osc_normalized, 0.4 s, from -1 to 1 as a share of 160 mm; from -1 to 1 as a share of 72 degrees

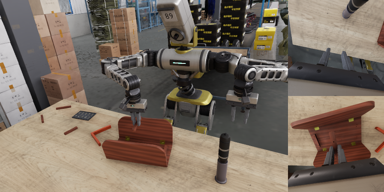R 478 -82 945, 0 0 -100, 24 -97 0, 12. L 330 346 977, 0 0 -100, -2 -100 0, 36. Base. Camera 1119 385 1462, -76 -49 -43, -50 86 -10

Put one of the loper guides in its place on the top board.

[0.000, 0.000, -0.045, 0.000, 0.000, 0.000, 1.00, 0.000, 0.000, 0.000, 0.000, 0.000, 0.000, 0.34, 0.000, 0.000, 0.000]
